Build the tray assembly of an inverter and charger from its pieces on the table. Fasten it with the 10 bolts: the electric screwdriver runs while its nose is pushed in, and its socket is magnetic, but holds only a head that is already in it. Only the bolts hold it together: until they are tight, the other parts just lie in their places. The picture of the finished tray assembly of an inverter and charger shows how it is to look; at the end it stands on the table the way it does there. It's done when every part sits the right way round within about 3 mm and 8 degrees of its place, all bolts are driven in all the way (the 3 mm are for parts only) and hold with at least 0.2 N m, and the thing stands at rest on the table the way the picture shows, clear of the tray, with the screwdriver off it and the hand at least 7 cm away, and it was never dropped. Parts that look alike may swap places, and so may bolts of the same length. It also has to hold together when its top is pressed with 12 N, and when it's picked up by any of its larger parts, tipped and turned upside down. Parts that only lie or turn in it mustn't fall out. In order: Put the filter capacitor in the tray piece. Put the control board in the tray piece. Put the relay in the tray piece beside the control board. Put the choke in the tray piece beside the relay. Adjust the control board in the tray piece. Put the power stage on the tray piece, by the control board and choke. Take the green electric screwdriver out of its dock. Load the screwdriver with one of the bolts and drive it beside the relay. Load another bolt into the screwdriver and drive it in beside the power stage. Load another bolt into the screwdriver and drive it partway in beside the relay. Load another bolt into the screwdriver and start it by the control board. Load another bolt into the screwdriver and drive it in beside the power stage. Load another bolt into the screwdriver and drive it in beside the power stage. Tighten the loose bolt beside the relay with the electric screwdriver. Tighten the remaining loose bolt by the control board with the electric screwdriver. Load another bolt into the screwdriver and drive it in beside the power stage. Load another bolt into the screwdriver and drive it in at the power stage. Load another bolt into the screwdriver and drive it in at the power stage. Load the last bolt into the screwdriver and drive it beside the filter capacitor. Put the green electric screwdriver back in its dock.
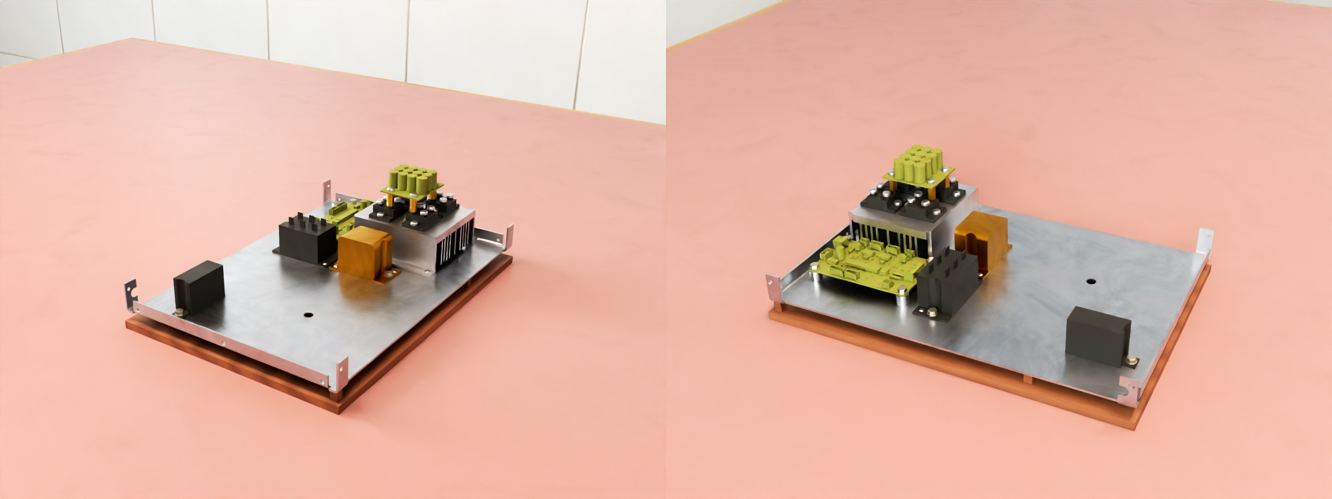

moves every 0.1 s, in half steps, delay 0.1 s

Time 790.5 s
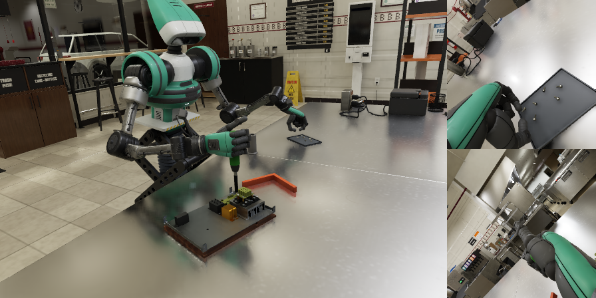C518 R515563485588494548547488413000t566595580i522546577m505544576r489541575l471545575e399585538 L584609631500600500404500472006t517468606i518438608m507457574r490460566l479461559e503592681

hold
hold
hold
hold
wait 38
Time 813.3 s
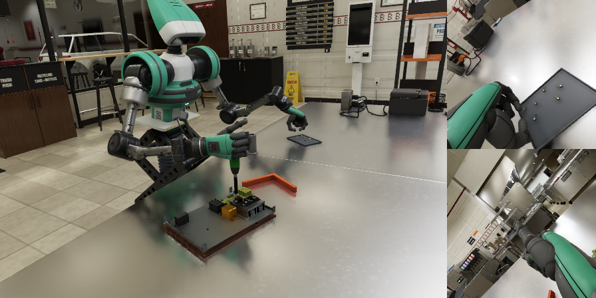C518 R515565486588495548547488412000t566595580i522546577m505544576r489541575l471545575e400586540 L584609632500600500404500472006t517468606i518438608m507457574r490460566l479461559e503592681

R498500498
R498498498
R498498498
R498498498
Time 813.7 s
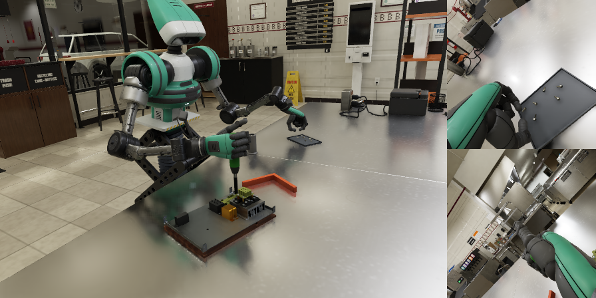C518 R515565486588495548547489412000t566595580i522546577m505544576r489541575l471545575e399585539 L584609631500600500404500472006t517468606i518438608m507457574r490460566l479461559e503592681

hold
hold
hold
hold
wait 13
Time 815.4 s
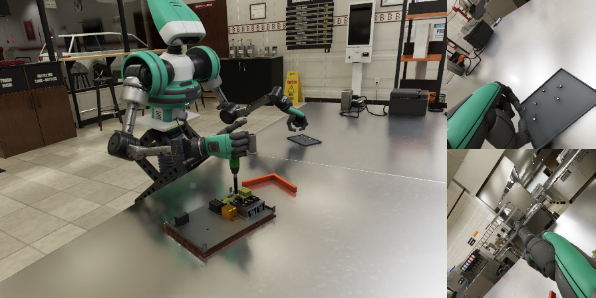C518 R515564486588494548547489412000t566595580i522546577m505544576r489541575l471545575e400586540 L584609631500600500404500472006t517468606i518438608m507457574r490460566l479461559e503592681

hold
hold
hold
hold
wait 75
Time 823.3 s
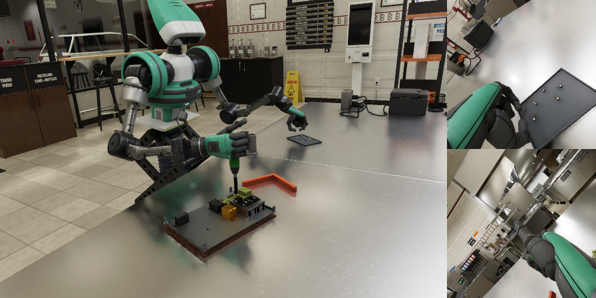C518 R515564486588494548547489412000t566595580i522546577m505544576r489541575l471545575e400586540 L584609631500600500404500472006t517468606i518438608m507457574r490460566l479461559e503592681

hold
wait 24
R500494502 L500502498500496500500
R500490502 L501508494500492500500
R500484500 L502516490500486500500
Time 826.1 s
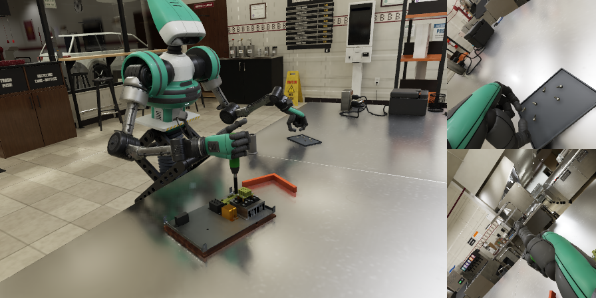C518 R515564486588494548547489412000t566595580i522546577m505544576r489541575l471545575e399585540 L584610631500600500405500470006t517468606i518438608m507457574r490460566l479461559e504592680

R500480500 L503522486500480500500
R500488502 L502524488500482500500
L502522492500488500500
R498498500 L501516496
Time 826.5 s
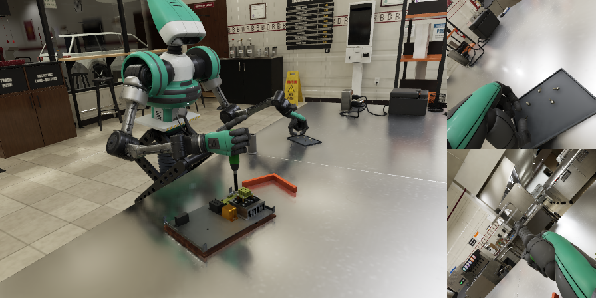C518 R515562486588494548547489412000t566595580i522546577m505544576r489541575l471545575e399585539 L584615629500600500409500459006t517468606i518438608m507457574r490460566l479461559e503592676

L498510498
L498506500
hold
hold
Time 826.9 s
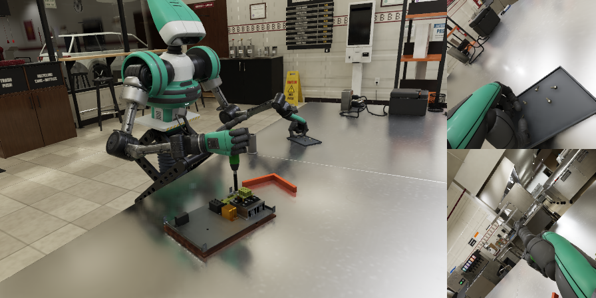C518 R515562486588494547547489412000t566595580i522546577m505544576r489541575l471545575e399585539 L584616628500600500409500459006t517468606i518438608m507457574r490460566l479461559e503593676

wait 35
L500500502
L500502502
L500502502
hold
L500500502
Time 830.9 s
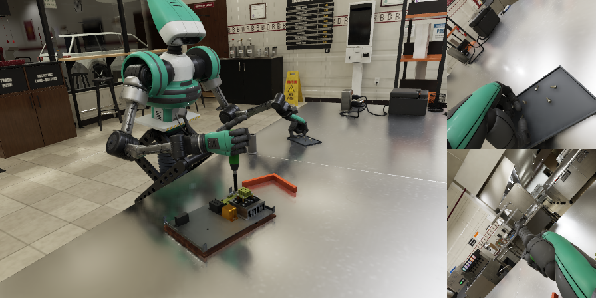C518 R515562486588494547547489412000t566595580i522546577m505544576r489541575l471545575e399585539 L584617629500600500409500459006t517468606i518438608m507457574r490460566l479461559e503593676

hold
L500502502
hold
L498502502
L500498500
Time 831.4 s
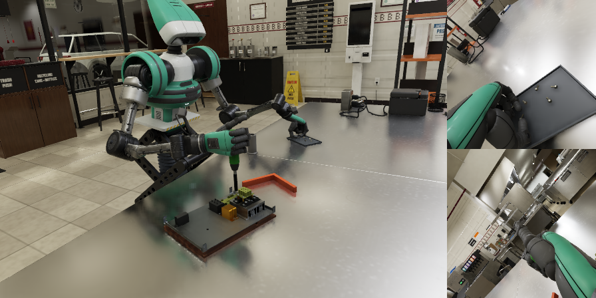C518 R515562486588494547547489412000t566595580i522546577m505544576r489541575l471545575e399585539 L584617629500600500409500459006t517468606i518438607m507457574r490460566l479461559e503593676

L500498500
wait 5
L498500500
Lt500495500i501505500
hold
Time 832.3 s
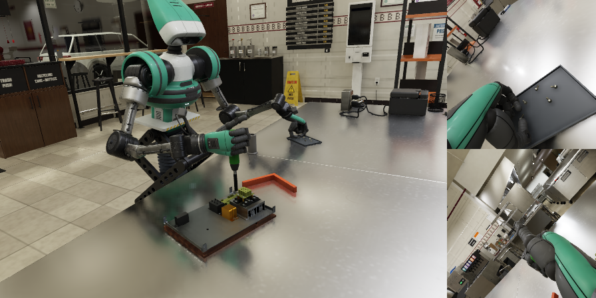C518 R515562486588494547547489412000t566595580i522546577m505544576r489541575l471545575e399585539 L584617628500600500409500459005t517467606i518439608m507457574r490460566l479461559e503593676

Li500505500
Li500505500
Li500505500
Lt500499500i501505500
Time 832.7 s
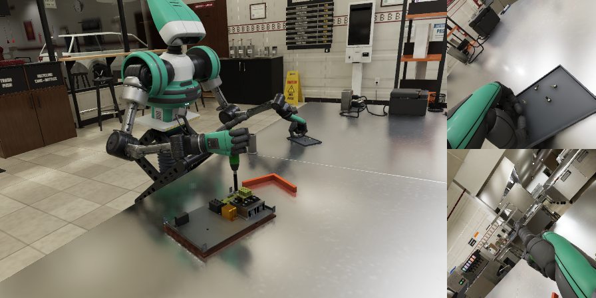C518 R515562486588494547547489412000t566595580i522546577m505544576r489541575l471545575e399585539 L584617628500600500409500459000t517463606i519446608m507457574r490460566l479461559e503593676

Lt500498500
Lt500497500i500502500
L500498502t500496500
Lt500500499
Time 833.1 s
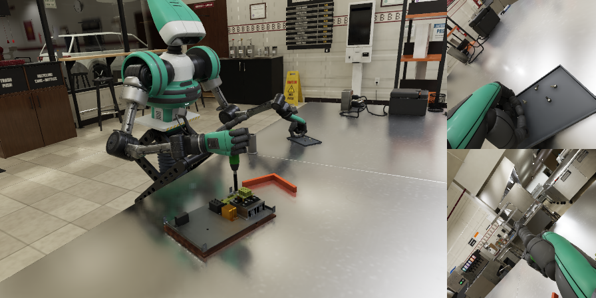C518 R515562486588494547547489412000t566595580i522546577m505544576r489541575l471545575e399585539 L584617628500600500409500459000t517461607i519448608m507457574r490460566l479461559e503593676

L500494502t501498498i501503498m500500498r500500499l500500499
L500490500i501504497m500500497r500500497l500500497
L502490500t501497499m500500497
Lt500497499m500500497r500500497l501499497
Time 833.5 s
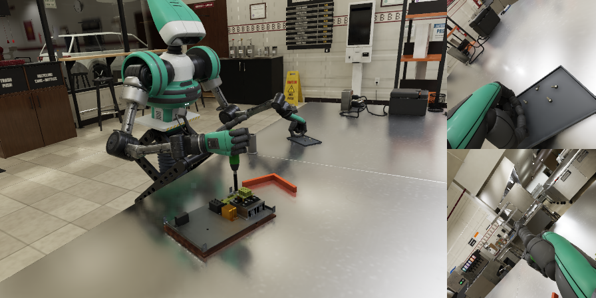C518 R515562486588494547547489412000t566595580i522546577m505544576r489541575l471545575e399585539 L584616629500600500409500459000t518461606i519448608m507457572r490460564l479461557e503593676

L500498502m500500497r500500497
Lm500500497l500499498
Lm500500497r500499497l500499498
Lm500500497
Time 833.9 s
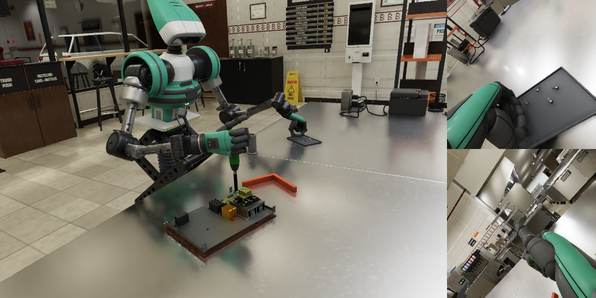C518 R515562486588494547547489412000t566595580i522546577m505544576r489541575l471545575e399585539 L584615629500600500409500459000t518461606i519448608m507456568r490460560l479460554e503593676

Ll500499499
Lm500499498r500499499
Li501504498r500499499
L500498500
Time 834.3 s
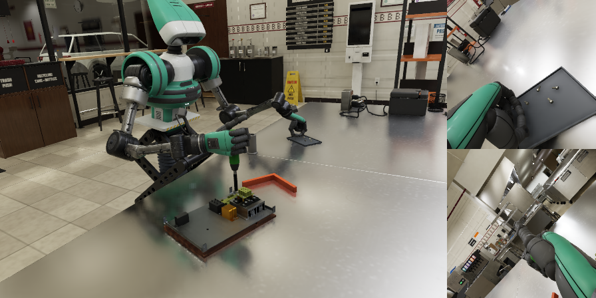C518 R515562486588494547547489412000t566595580i522546577m505544576r489541575l471545575e399585539 L584616629500600500409500459000t518461606i520449608m507455565r490458559l478459553e503593676

hold
hold
R502496502 L498496500
R504490503502498502500 L498490500
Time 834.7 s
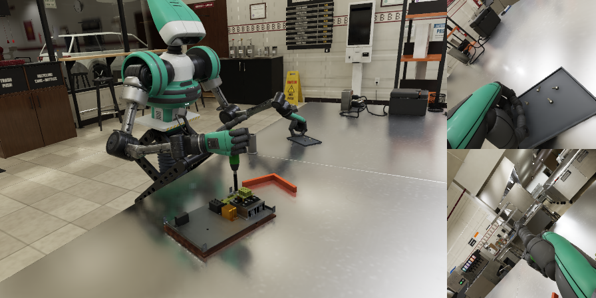C518 R515561486588494548547489412000t566595580i522546577m505544576r489541575l471545575e399585538 L584615629500600500409500459000t518461606i520449608m507455565r490458559l478459553e503593676

R510484510505492505500 L495476495498508498500
R522482525509486508500 L490460490497516495500
R536482544514478511500 L482448480496528491500
R548486563519472516500 L473442472495540487500i500504497
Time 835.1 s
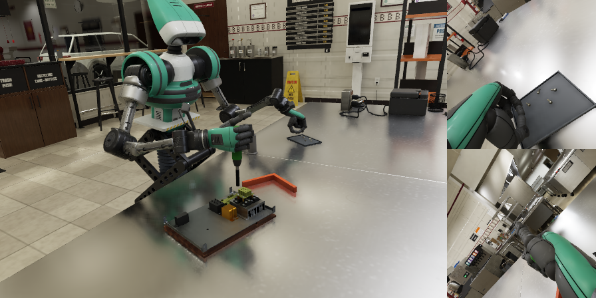C518 R519559491583494555555497417000t566595580i522546577m505544576r489541575l471545575e399580533 L582608626503600498405503469000t518461606i520449608m507455565r490458559l478459553e503593677

R554492574523470519500 L465446462495548485500
R557498581521470517500 L459452453495552483500
R559502581521470517500 L452464445495554483500
R561506582521472517500 L449472441496554481500
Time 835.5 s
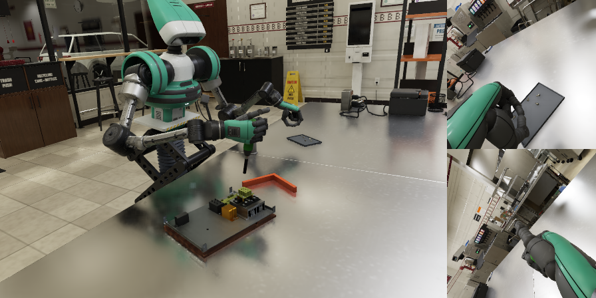C518 R532558510568493573573519434000t566595580i522546577m505544576r489541575l471545575e404575526 L573597615515598492402516509000t518461606i519449608m507455565r490458559l478459553e500593684

R561508582519472516500e553490482 L448478436498554479500e497496534
R563512584519472516500 L446482434500554478500
R563514584519472516500 L446486434502554478500
R563520584519472516500 L446492432502554478500
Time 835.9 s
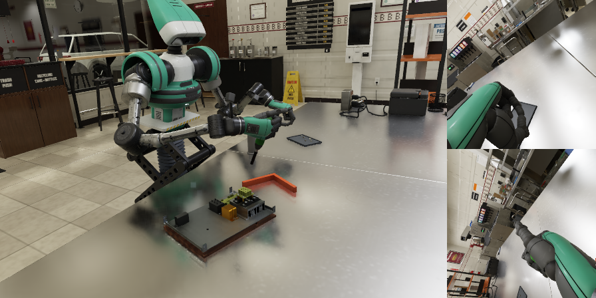C518 R544561528553488584581536454000t566595580i522546577m505544576r489541575l471545575e417574525 L563594600526595485416530546000t518461606i519449608m507455565r490458559l478459553e500592690

R557526581520474514500 L446496432505554476500t500498499
R550532577518474514500e564502515 L444498432505552475500
R536532564516478513500 L444498432506550473500
R519528549512482511500 L444502432508550473500
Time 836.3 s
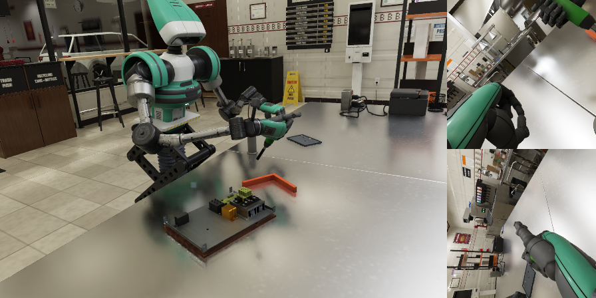C518 R552567542540481590584547472000t566595580i522546577m505544576r489541575l471545575e430576528 L553593587536591479441539571000t518461606i519449608m507455565r490458559l478459553e503590692

R504522531507490507500 L444506432510550471500
R496514518501496504500 L445508430512550472500
R494506507 L444512432512548470500
R495502503 L444518434514548470500
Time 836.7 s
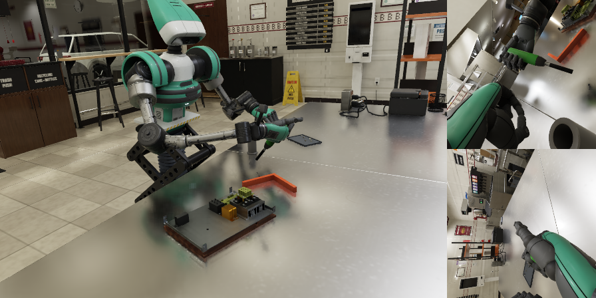C518 R552571546537479591584550478000t566595580i522546577m505544576r489541575l471545575e431577530 L541595571547584472483539590000t518461606i519449608m507455565r490458559l478459553e509588688

L444522436517546469500
L446524436517544467500
L449530439517544467500
L453536439519544467500
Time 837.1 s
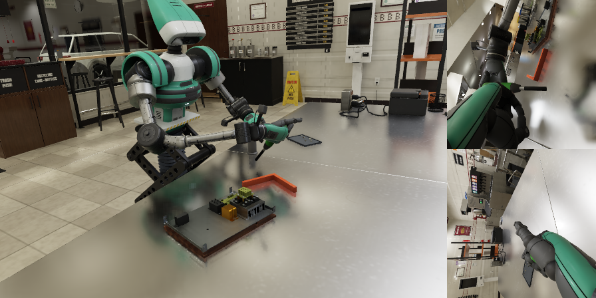C518 R552571547537479591584550478000t566595580i522546577m505544576r489541575l471545575e431577530 L530601558556576466521526594000t517461606i519449608m507455565r490458559l478459553e515586680

L460546447521540466500
L464556454521538467500
L473560464518532471500
L480554476515524478500
